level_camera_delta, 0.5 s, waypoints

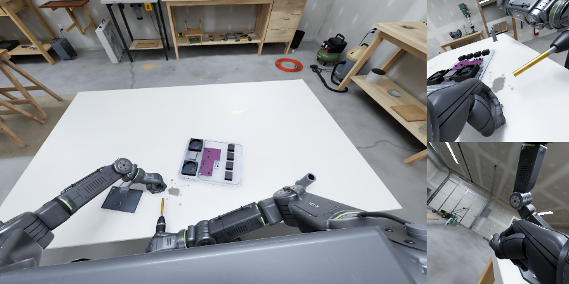R -213 631 -11, -67 69 -26, -72 -69 3, 0, tips 30 55 85, 17 32 57, 5 30 59, -7 24 57, -18 23 57. L -243 697 222, 13 92 -37, -94 0 -34, 0, tips 15 -34 89, 16 -45 90, 5 -37 55, -8 -35 49, -18 -34 45. Base. Head -6 54. Camera 1454, 0 81 59, 100 0 0

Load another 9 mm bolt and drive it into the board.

R480542520507493495500t499502499i500506489m500508483r499511486l499511482 L500501500500500500501t500498499i500502500m500500500r500500500l500501500 B500500500 E500500
